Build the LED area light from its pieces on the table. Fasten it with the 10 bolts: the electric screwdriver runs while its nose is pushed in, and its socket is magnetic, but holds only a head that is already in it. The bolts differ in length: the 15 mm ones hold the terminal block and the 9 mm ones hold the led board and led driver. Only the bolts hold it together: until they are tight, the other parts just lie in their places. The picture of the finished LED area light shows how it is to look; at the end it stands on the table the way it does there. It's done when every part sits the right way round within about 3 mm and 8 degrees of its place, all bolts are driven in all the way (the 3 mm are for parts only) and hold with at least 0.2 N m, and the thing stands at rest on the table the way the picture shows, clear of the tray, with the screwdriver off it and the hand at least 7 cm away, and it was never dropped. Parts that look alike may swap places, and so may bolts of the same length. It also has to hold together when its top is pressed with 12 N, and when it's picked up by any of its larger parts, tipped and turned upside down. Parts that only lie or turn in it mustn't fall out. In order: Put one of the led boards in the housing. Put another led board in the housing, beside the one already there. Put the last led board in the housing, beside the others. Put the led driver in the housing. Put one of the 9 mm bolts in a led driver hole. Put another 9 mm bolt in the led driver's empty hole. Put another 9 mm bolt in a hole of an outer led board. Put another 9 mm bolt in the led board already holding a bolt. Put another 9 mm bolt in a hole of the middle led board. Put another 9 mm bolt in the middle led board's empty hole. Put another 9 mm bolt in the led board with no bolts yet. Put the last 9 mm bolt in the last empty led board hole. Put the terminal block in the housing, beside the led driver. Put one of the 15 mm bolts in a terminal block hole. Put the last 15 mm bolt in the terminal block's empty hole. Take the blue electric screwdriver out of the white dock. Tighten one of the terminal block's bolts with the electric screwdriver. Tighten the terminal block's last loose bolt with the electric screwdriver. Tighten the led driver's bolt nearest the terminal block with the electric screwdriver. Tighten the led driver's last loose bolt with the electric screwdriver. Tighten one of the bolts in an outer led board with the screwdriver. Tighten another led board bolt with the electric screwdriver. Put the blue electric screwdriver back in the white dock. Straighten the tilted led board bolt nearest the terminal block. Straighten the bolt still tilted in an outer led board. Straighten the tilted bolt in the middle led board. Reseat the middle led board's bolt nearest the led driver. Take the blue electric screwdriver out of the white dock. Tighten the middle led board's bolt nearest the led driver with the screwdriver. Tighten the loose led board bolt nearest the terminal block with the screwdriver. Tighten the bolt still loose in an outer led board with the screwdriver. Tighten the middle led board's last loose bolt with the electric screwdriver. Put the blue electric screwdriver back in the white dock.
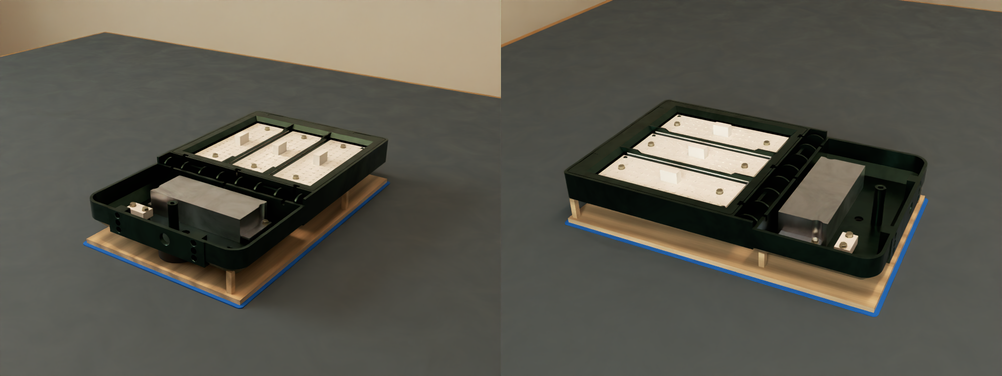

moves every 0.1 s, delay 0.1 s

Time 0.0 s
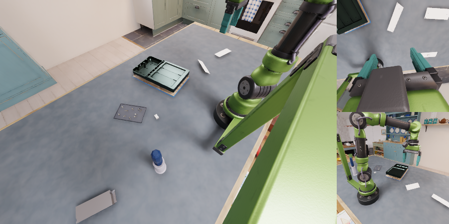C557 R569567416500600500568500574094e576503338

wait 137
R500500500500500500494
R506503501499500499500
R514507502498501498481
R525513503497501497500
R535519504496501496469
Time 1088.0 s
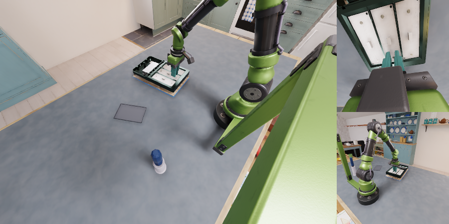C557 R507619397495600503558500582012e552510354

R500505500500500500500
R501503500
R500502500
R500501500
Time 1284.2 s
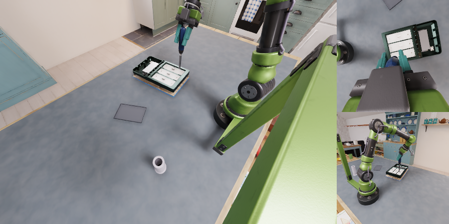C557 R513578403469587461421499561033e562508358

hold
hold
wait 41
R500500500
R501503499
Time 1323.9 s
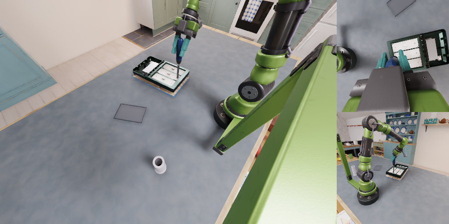C557 R508582389469587461420499560033e565505349

hold
R499500498
R499501499
R500502499
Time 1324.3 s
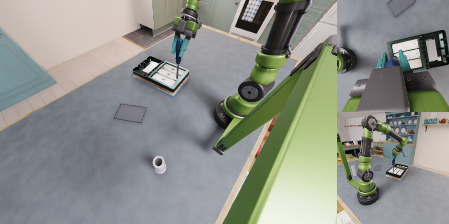C557 R508582388469587461420499560033e565505349

R501502500
hold
R500500501
R500500502
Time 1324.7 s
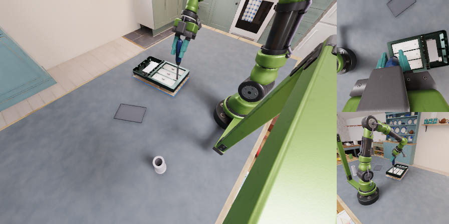C557 R508583387469587461420499560033e565505349

hold
R501500501
hold
R501499500
R501499501
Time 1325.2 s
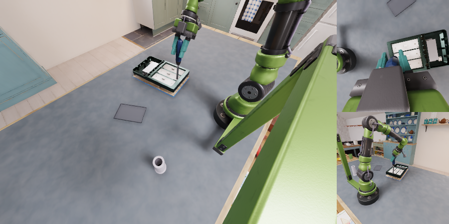C557 R508583388469587461420499560033e565505349

hold
hold
hold
hold
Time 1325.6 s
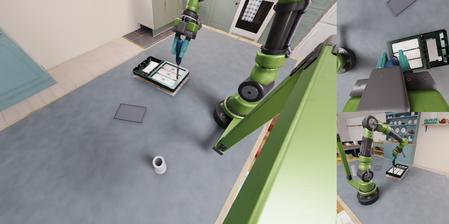C557 R508583388469587461420499560033e565505349

hold
hold
hold
hold
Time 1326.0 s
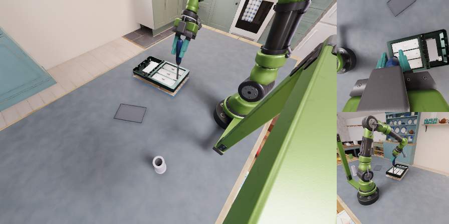C557 R508583388469587461420499560033e565505349

hold
hold
hold
hold
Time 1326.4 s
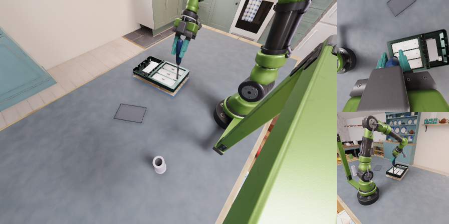C557 R508583388469587461420499560033e565505349

hold
hold
hold
hold
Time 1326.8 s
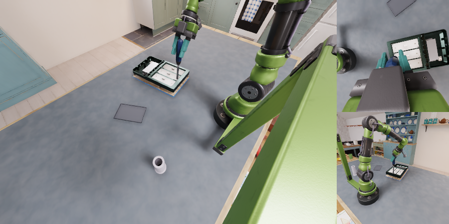C557 R508583388469587461420499560033e565505349

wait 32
R500499500
R500498499
R500496499
R500494500
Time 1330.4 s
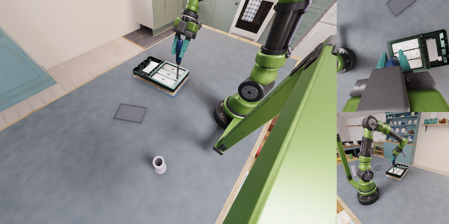C557 R508583388469587461420499560033e565505349

R501494502
R503495504
R504497506
R504498507
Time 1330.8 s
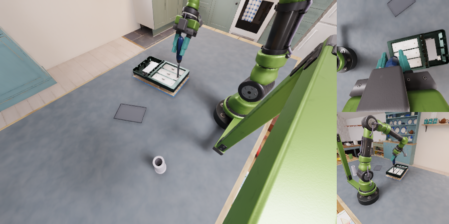C557 R509581389470587461420499560033e565505349

R504500507
R503501506
R502502504
R501503502
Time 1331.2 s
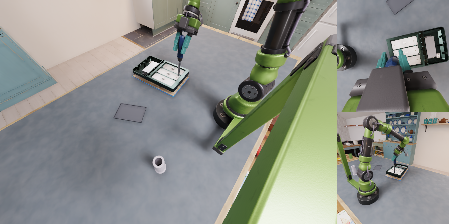C557 R510581392469587461420499560033e565505350

R501503500
R500503500
R500502500
R499502500
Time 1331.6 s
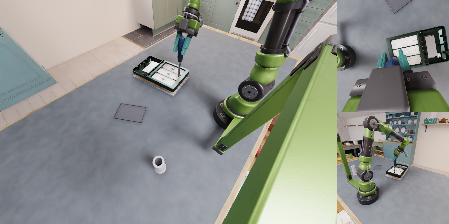C557 R511583392470587461420499560033e565506351

R499501499
R499500498
hold
R499499499
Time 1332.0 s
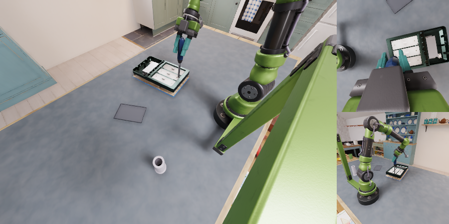C557 R510583391470587461420499560033e564506351

R499499499
R499499498
hold
R499499499
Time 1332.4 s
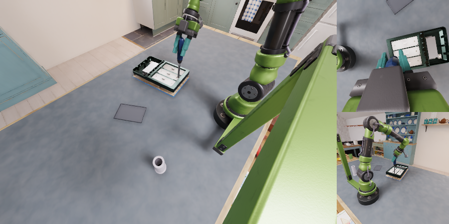C557 R510583391469587461420499560033e565506351

R499499499
hold
R499500499
R499500499
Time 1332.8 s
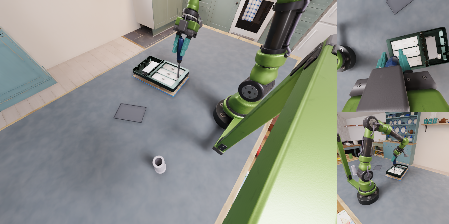C557 R510583390470587461420499560033e565505350

R499500499
R499500499
R499499499
R499499499
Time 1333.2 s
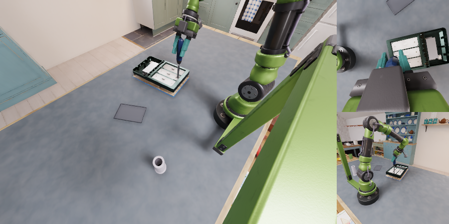C557 R509583390469587461420499560033e565505350

R499499499
R499499498
hold
hold
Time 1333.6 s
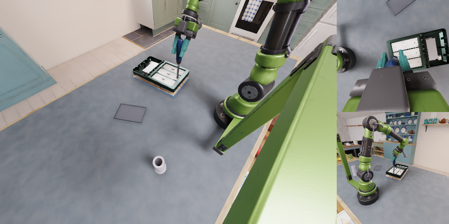C557 R509583389469587461420499560033e565505350

R499500499
hold
hold
R500500499
hold
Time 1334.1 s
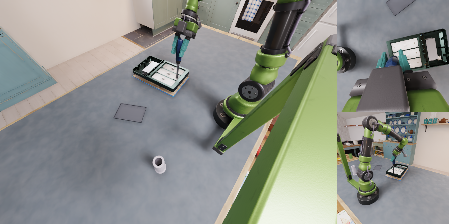C557 R508583389470587461420499560033e565505350

R499499498
R498499498
R498500499
R498500499
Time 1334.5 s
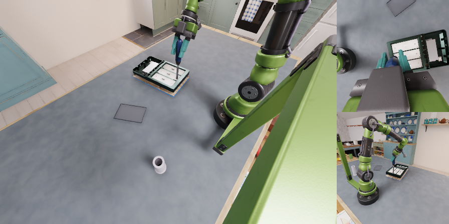C557 R508583388470587461420499560033e565505350

R498499499
R498499499
R497499499
R498499499
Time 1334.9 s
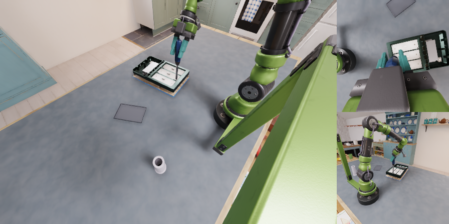C557 R507583388470587461420499560033e564505350

hold
hold
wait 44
R498499501
R496499502
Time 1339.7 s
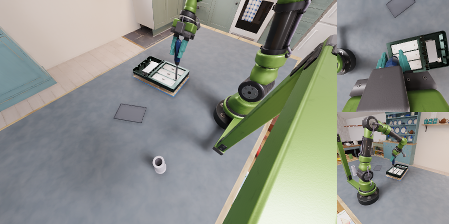C557 R506583387469587461420499560033e564505350

R496499502
R497499503
R497500503
R498500503
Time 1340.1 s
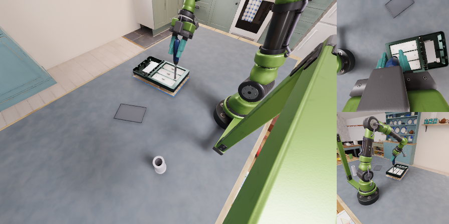C557 R505583389470587461420499560033e563506351

R499500503
R499499503
R499499503
hold
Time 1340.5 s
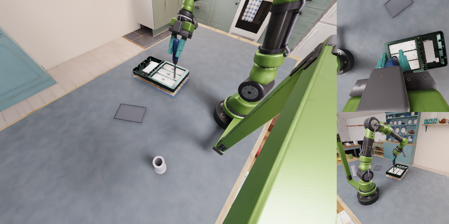C557 R504583390470587461420499560033e563506352

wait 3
R501499501
hold
R501500501
R501500500
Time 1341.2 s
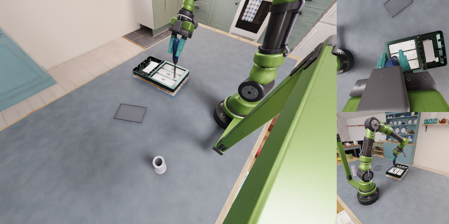C557 R504583390469587461420499560033e562506352

R502499500
hold
hold
hold
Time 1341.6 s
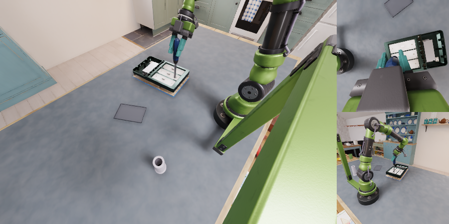C557 R505583390469587461420499560033e563506352

hold
hold
hold
hold
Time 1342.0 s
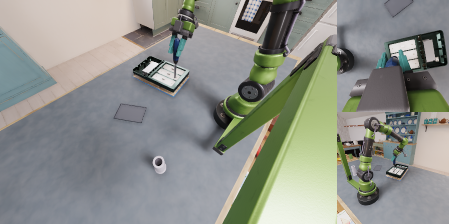C557 R505583390469587461420499560033e563506352

hold
hold
hold
hold
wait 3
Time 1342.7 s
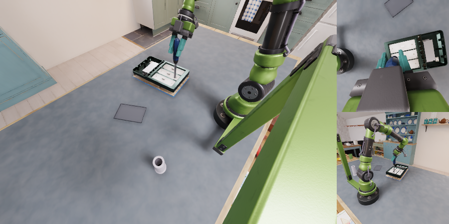C557 R505583390469587461420499560033e563506352

hold
hold
hold
hold
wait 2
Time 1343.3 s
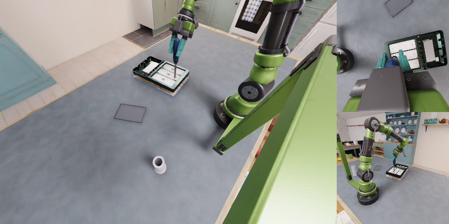C557 R505583390469587461420499560033e563506352

hold
hold
hold
hold
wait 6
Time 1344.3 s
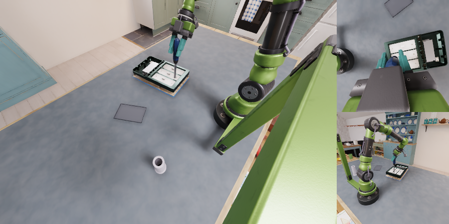C557 R505583390469587461420499560033e563506352

hold
hold
hold
hold
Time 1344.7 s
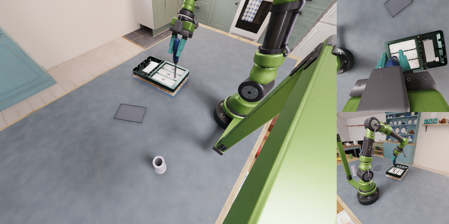C557 R505583390469587461420499560033e563506352

hold
hold
hold
hold
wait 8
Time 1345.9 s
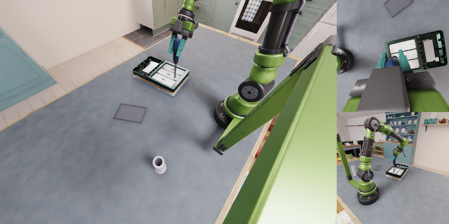C557 R505583390469587461420499560033e563506352

hold
hold
hold
hold
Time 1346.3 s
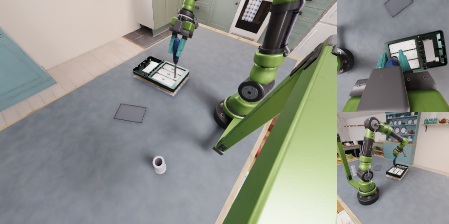C557 R505583390469587461420499560033e563506352

hold
R501500501
hold
R501500500
hold
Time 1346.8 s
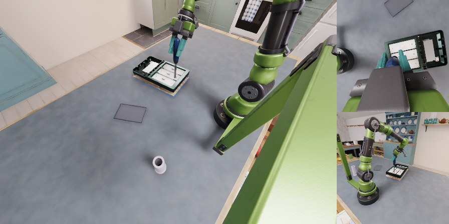C557 R505583390469587461420499560033e563506352

hold
R501499500
hold
R501499501
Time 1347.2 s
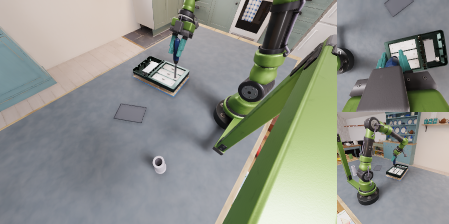C557 R505583390469587461420499560033e563506352

hold
hold
R500499500
hold
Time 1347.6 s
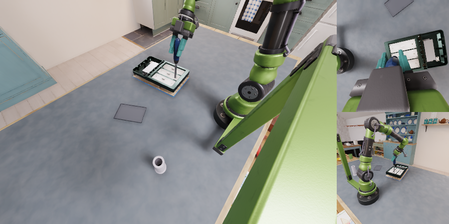C557 R505583390469587461420499560033e563506352

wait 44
R500499500
R499499500
hold
R499499500
R499498500
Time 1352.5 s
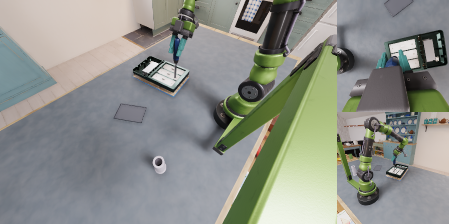C557 R505583390469587461420499560033e563506352

R499496500
R499493499
R500492500
R503493501
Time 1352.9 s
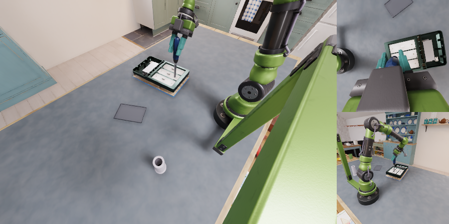C557 R505582390469587461420499560033e563506351

R506494501
R508494501
R507496502
hold
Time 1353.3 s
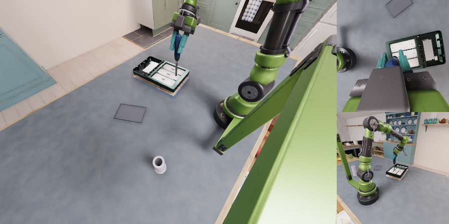C557 R507579391469587461420499560033e565505350

hold
hold
hold
R500499500
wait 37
R500502500
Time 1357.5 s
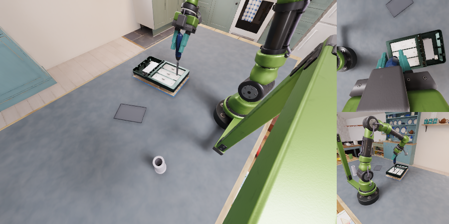C557 R508579391469587461420499560033e565505350

R500506501
R500506501
R500504501
R500503500
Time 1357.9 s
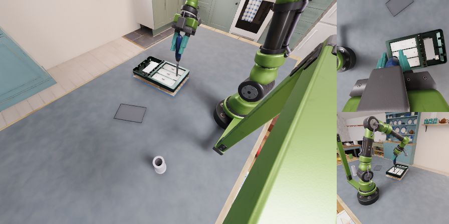C557 R508581391469587461420499560033e564506351

R500502500
R500502500
hold
R500501500
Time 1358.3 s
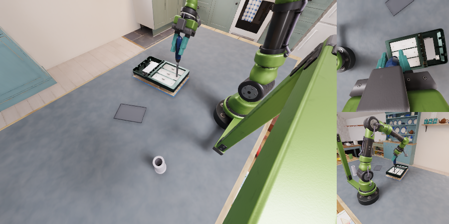C557 R508582391470587461420499560033e564506351

hold
hold
R499499500
hold
hold
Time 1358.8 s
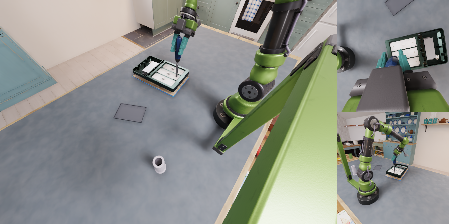C557 R507582391469587461420499560033e564506351

R500500500
hold
R501500500
R501500500
R501501500
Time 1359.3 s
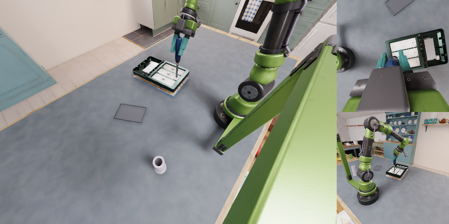C557 R507582391469587461420499560033e564506351

hold
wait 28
R500501499
hold
R500502500
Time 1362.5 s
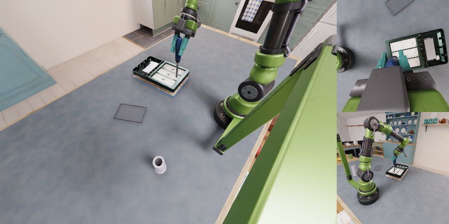C557 R508582391469587461420498560033e564506351

hold
hold
hold
R500502500
R500503501
